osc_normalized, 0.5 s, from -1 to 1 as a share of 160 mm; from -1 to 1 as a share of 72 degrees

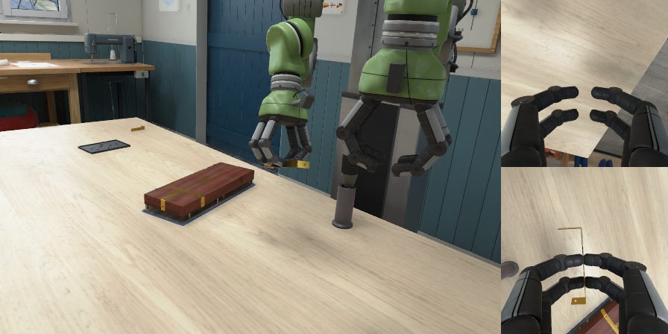R 471 142 167, 27 26 -93, 95 -25 21, 0, tips 18 -7 130, 18 5 130, -18 6 130, -18 -6 130. L 555 419 260, 0 0 -100, -35 94 0, 16, tips 19 16 130, 18 -16 131, -18 -16 131, -18 16 130. Base. Camera 1007 680 423, -62 -72 -32, -77 64 5

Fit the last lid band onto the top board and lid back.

[0.072, -0.072, -0.001, -0.011, -0.215, 0.302, 1.00, 0.000, 0.000, 0.000, 0.000, 0.000, 0.000, 0.000, 0.000, 0.000, 0.000, 0.000, 0.000, 0.080, -0.212, -0.060, -0.127, 0.040, 0.040, 0.41, 0.000, 0.086, 0.007, 0.000, -0.082, 0.000, 0.000, -0.082, -0.001, 0.000, 0.084, 0.008, 0.000, 0.000, 0.000]
